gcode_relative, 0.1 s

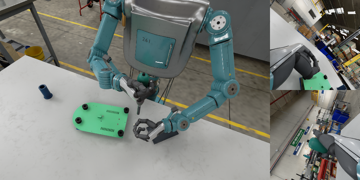R 485 109 1185, -38 80 46, 89 46 -6, 0, tips 66 96 78, 21 34 83, 4 29 65. L 515 52 902, 3 -100 2, -100 -3 6, 0, tips 18 -39 106, 19 -52 108, 6 -44 70. Base. Camera 790 129 1490, -61 -19 -77, -38 92 7

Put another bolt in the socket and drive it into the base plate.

T1 G91 G1 X0.2 Y2.5 Z4.0 A0.1 B-0.1 C0.5 S0.0
T2 G91 G1 X-1.3 Y4.3 Z6.5 A-3.8 B-1.3 C-1.5 S0.0
